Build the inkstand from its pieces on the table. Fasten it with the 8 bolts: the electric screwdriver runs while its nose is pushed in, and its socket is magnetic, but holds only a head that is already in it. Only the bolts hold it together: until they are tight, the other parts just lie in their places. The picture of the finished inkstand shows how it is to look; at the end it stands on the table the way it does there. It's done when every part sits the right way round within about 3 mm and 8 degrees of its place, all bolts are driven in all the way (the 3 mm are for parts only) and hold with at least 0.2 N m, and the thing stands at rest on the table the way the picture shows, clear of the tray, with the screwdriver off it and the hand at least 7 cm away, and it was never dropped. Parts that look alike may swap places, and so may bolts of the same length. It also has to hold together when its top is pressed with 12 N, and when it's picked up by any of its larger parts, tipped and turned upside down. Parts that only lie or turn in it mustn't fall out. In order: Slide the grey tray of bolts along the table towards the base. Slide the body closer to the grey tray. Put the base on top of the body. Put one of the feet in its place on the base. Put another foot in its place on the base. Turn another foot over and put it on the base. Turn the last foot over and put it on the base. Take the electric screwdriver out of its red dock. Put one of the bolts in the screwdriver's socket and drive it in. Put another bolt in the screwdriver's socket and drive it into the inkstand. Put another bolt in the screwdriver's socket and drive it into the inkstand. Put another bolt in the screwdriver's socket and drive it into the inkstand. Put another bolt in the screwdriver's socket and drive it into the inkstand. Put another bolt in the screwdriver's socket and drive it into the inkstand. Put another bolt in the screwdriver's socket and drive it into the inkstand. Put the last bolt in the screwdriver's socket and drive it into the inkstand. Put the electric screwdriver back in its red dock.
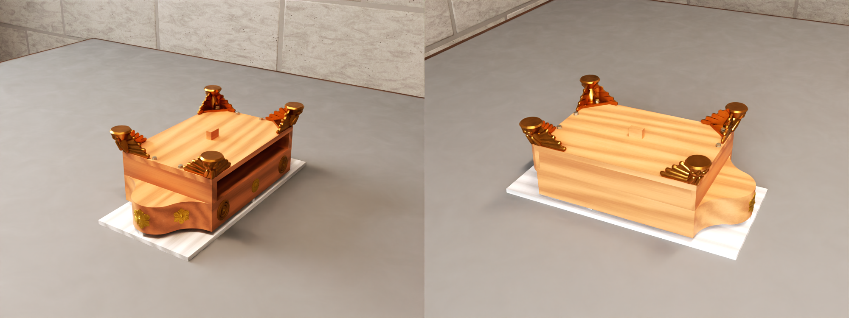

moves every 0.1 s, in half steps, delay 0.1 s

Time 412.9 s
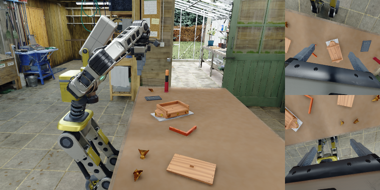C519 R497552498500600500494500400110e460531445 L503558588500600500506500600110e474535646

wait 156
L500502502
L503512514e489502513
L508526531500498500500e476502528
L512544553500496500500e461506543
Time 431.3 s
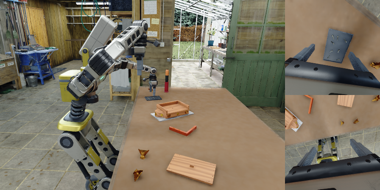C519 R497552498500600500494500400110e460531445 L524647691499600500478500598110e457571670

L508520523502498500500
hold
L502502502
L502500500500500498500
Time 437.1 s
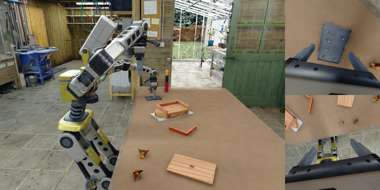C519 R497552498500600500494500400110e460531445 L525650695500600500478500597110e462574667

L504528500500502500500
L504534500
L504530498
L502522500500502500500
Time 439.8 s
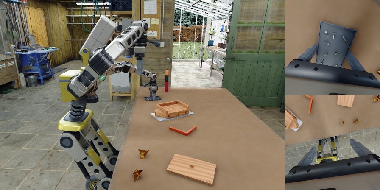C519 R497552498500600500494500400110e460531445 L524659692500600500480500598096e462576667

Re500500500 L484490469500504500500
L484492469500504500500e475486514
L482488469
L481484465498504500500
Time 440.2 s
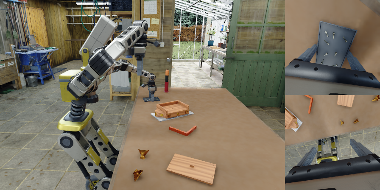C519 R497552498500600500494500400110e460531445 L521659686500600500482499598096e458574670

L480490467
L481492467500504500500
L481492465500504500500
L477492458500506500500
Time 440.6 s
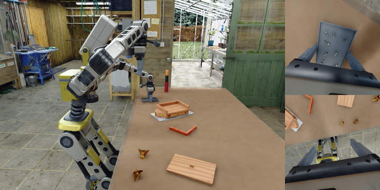C519 R497552498500600500494500400110e460530445 L517658679500600500485500599096e452573672

L472494454500506500500
L470494450498506500500
L470494450498506500500
L470494450500506500500
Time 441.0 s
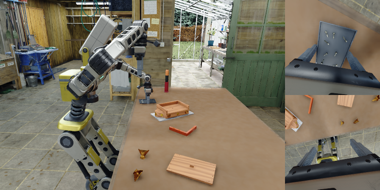C519 R497552498500600500494500400110e460530445 L511658669500600500489500599096e446572674

L470494448500504500500
L470494448500504500500
L470494450500506500500
L470494450498506500500
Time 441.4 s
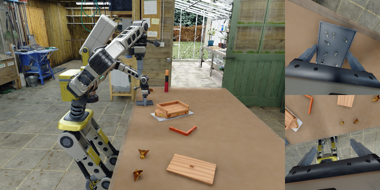C519 R497552498500600500494500400110e460530445 L505658658500600501493499600096e442572675

L472494448498506502500
L474494446500506502500
L478496444500506500500
L482496443500506500500
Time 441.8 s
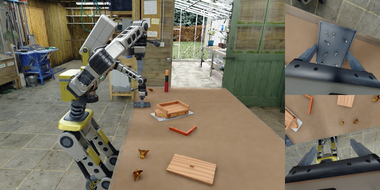C519 R497552498500600500494500400110e460530445 L499658647500600500498500600096e440573676

L486494443500506500500
L488494443500506500500
L488494443498506500500
L490494443498506500500e531496492
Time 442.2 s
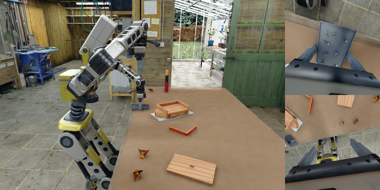C519 R497552498500600500494500400110e460530445 L496658635500600500502500600096e443573675

Re500504502 L494494440500506500500
L496494440500506500500e545496485
L496494442500506500500
L496492440500506500500
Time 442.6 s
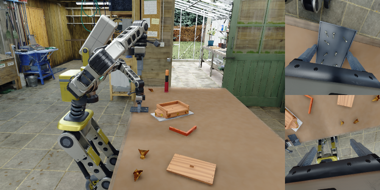C519 R497552498500600500494500400110e460530445 L495658622500600500506500600096e451573673

L494496440500506500500
L496494442498506500500e548496476
L494494442498506500500
L494492442500506500500
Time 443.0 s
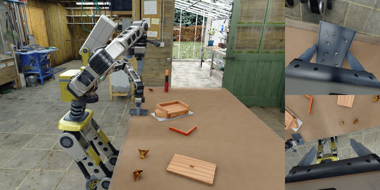C519 R497553498500600500494500400110e460530445 L494658610500600500511500599096e461572668

L494492440500506500500
L496494440500506500500
L496496442500506500500
L496496442500506500500e549502456
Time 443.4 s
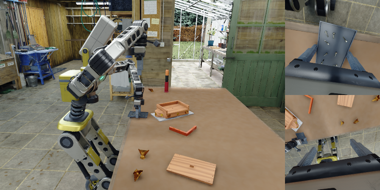C519 R497552498500600500494500400110e460531445 L492658597500600500515500599096e472573661

L496496442500506500500
L496492442500506500500
L498492442498506500500
L498494442498506500500
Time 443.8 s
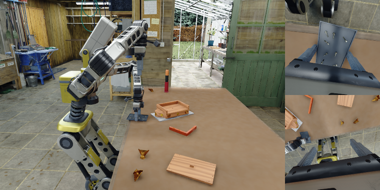C519 R497552498500600500494500400110e460531446 L492657584500600500519500598096e482574651

L499494440500506500500
L501496440500506500500
L502496442500506498500e532502443
Re500494496 L504494444500506498500
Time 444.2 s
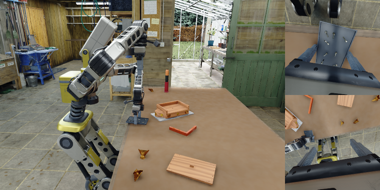C519 R497552498500600500494500400110e460531446 L492658571500600500523500597096e490576640

L506492441500506500500
L507494439498506500500
L504498442498506500500
L508494441500506500500
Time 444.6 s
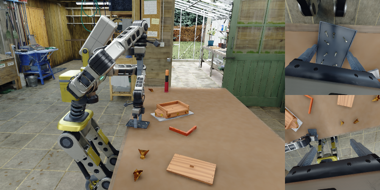C519 R497552498500600500494500400110e460531445 L493658558500600500528500596096e496576627

L506494441500506500500
L506494441500506500500
L506492443500506500500
L506492441498506498500
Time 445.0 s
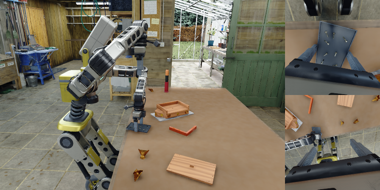C519 R497552498500600500494500400110e460531445 L494658546499600500532500595096e499578615

L506494447498506498500
L505494458500504500500
L505494464500502500500
L504494468500502500500
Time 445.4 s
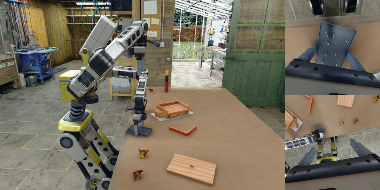C519 R497552498500600500494500400110e460531446 L496658535500600500535500594096e500580605

L504494470500504500500
L504496470
L504496468500504498500
L504494468
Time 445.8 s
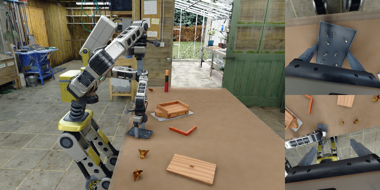C519 R497552498500600500494500400110e460531446 L497658529500600500537500593096e499581598

L504494470500502500500
L504496470498502500500e496498470
L502496470498504500500
L502496472500504500500
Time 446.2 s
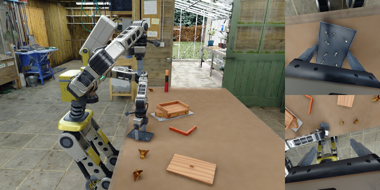C519 R497552498500600500494500400110e460530445 L498658521500600500540500592096e498582590

L502496476
L503496482500502500500
L501496486
L501498488
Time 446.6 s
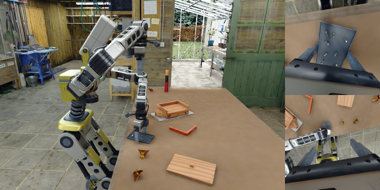C519 R497552498500600500494500400110e460530445 L498659517500600500541500591096e497583586

L501498488
L501498488500502500500
L501496492
hold
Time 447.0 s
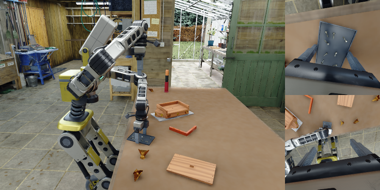C519 R497552498500600500494500400110e460530445 L498659514500600500542500591096e496584583

hold
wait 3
L500500500500500500514
hold
hold
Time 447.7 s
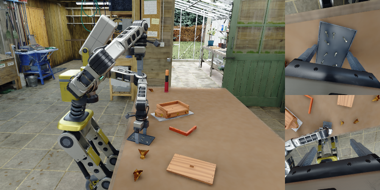C519 R497552498500600500494500400110e460530445 L498659514500600500542500591107e496584583

hold
hold
hold
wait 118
L500490500
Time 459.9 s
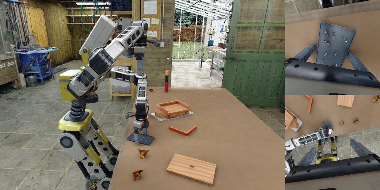C519 R497552498500600500494500400110e460530445 L498659514500600500542500591110e496584583

L500474500
L500454500
L498440500e507462508
L500424502
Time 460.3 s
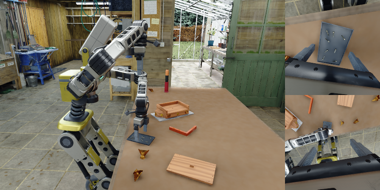C519 R497552498500600500494500400110e460530445 L498652514500600500542500591110e497581584

L500412502
L500410500
L500412500
L500422498e498454502
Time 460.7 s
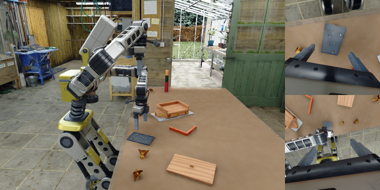C519 R497552498500600500494500400110e460530445 L498631514500600500542500591110e498569586

L500436498
L500454498
L500470500
L500484500
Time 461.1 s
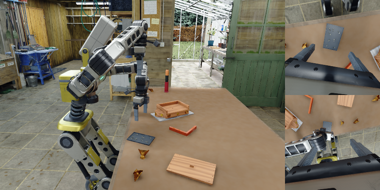C519 R497552498500600500494500400110e460531445 L498621514500600500542500591110e498563586

hold
hold
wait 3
L500500502 B500500504
R505500508500498500500 L503500510500498500500 B502500517
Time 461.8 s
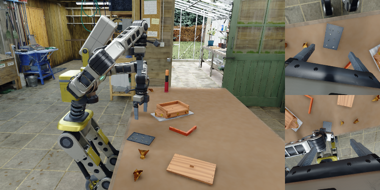C519 R497552498500600500494500400110e460531445 L498620514500600500542500591110e498562586

R514500523500492500500 L508500523500492500500 B503500535
R521500541500488500500 L515500537500488500500 B505500551
R519500545500486500500 L513500543500486500500 B505500560
R513500537500490500500 L507500536500490500500 B506501563
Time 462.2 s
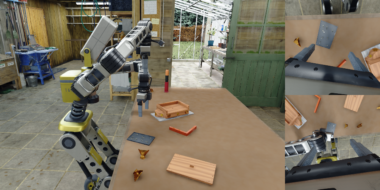C519 R506552514500600500512500401110e480530459 L505619531500600500525500597110e494562605

R506500522500494500500 L501500520500494500500 B505501559
R500500502500500500500 L500500502 B504500548
R497500480500504500500 L499500482500504500500 B503500533
R493500460500510500500 L497500464500510500500 B502500515
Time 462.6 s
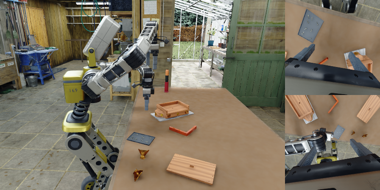C519 R513552534500600500530500405110e493529472 L508620549500600500506500600110e487562618

R493500454500514500500 L499500456500514500500
R491500457500512500500 L499500460500512500500
R494500470500508500500e486500473 L498500474500508500500
R497500488 L499500488500504500500
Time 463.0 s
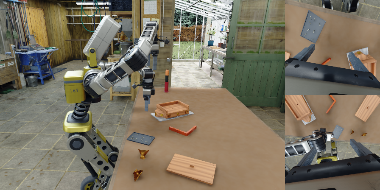C519 R512552526500600500524500403110e492531465 L508620543500600500513500599110e487563611

hold
R500500500500500500500
hold
hold
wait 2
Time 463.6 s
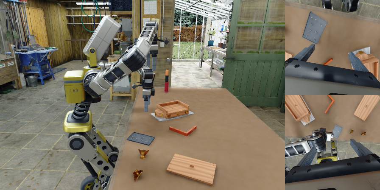C519 R512552526500600500523500403110e492531465 L508620542500600500514500599110e487563611

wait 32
R505510492500502500500e493500490 L505502508500498500500
R510524479500506500490e486502477 L509502517500496500493
R521542462500510500500e477504462 L518504531500494500500
R530558448500512500491e470508450 L525508544500490500487
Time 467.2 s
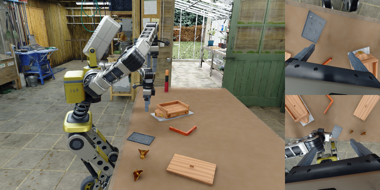C519 R513555524500600500521500402101e490531463 L509620544500600500512500599110e487563612

R536570439500514500500 L532510558500488500500
R537574435500516500493e484540449 L535510566500486500494
R537576435500516500500 L537510567500486500500
R537574435500516500492 L539510567500486500493
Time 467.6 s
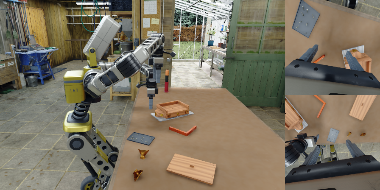C519 R520569511500600500511500401085e486536452 L515622555500600500504500600091e485564621

R537576435500516500500 L539508567502486500500
R537576435500516500493 L537510567502486500494
R537576435500516498500e486538469 L537510567500484500500
R539574437500516498492 L539510569500484500493
